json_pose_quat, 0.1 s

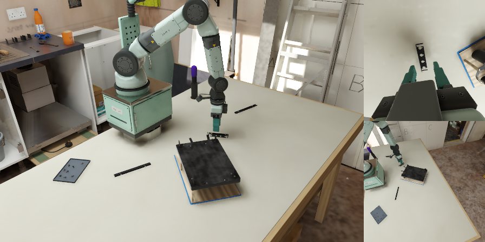R 317 192 59, 0 0 -100, 50 -87 0, 46. Camera 1074 -875 838, -59 64 -50, 75 66 -3
{"arm": {"position": [0.317, 0.192, 0.059], "rotation": [0.001, 0.966, 0.258, 0.000], "gripper": 0.046}}

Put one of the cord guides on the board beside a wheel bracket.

{"arm": {"position": [0.317, 0.192, 0.056], "rotation": [0.001, 0.967, 0.256, 0.000], "gripper": 0.024}}
